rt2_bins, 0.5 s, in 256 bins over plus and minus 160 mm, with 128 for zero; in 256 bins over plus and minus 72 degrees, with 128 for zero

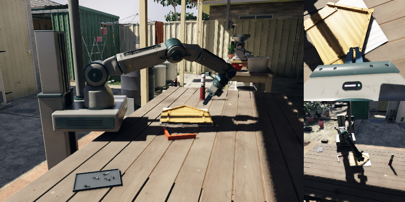R 630 216 87, -46 23 -86, 52 85 -5, 6. Base. Camera 339 -1122 451, -2 97 -25, 100 2 -1

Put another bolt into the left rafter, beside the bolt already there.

0 136 140 109 131 125 132 255 128 128 128
